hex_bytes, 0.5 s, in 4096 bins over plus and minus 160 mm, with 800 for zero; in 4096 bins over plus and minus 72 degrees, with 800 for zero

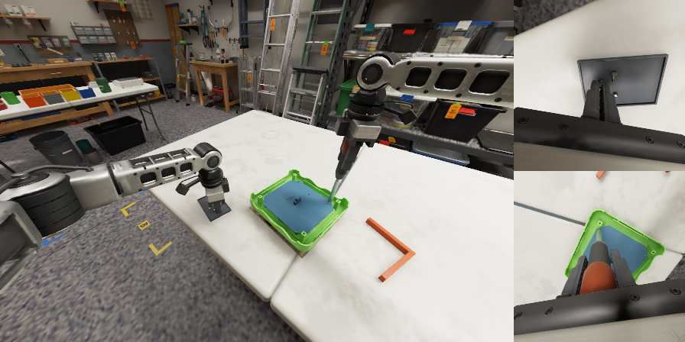R 236 262 380, 0 100 -1, -15 -1 -99, 35. L -131 455 378, 0 100 0, -33 0 95, 3. Base. Head -6 38. Camera 470, 0 62 79, 100 0 0

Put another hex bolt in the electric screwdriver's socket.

7F4810800800800800FF0800800800800800800F69800800800800800
